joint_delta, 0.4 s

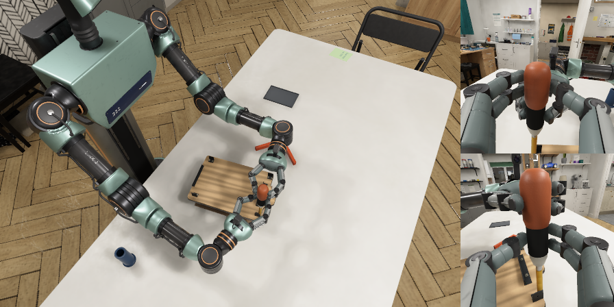R joints 44 6 45 93 -85 -1, 666 -67 206, 16 99 -2, 99 -16 0, 24, tips 0 -20 145, 12 21 147, -12 20 147. L joints 42 -7 54 84 -76 7, 667 -56 254, 18 -98 2, -98 -18 1, 27, tips 0 22 145, 12 -22 146, -12 -22 146. Torso joints 671. Base. Camera 831 -444 1088, -32 46 -83, 86 51 -5

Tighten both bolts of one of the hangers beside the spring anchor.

R525500459498478483512t500493500i500507500m500507500 L477497543488517522486t500466483i500525490m500525490 B500500500
